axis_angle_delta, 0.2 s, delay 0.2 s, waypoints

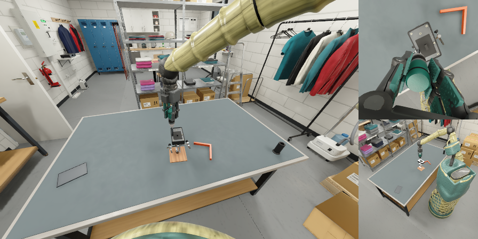R 637 159 356, 1 0 -100, -40 -92 -1, 32. Base. Head 11 36. Camera 135 17 708, 79 16 -59, 20 -98 0

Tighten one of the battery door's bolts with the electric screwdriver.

position: 0.0 0.0 -0.4; rotation: 0.09 0.26 -0.96 0.5; gripper: 1.0
base: 0.0 0.0 0.0
